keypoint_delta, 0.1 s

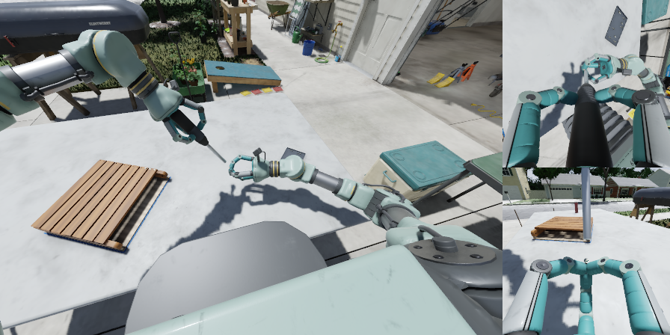R -80 488 387, -99 14 8, 14 50 86, 0, tips 0 -8 133, 6 4 133, -6 3 132. L -164 323 394, 51 86 0, 77 -46 44, 28, tips 0 22 133, 16 -12 133, -21 -11 132. Base. Head -15 50. Camera 1355, 0 77 63, 100 0 0

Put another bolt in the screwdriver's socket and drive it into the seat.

R500500500500500500500500500t500504497i495497496m504498497 L500499500488507493511493506t500484488i482512486m517512488 B500500500 E501500
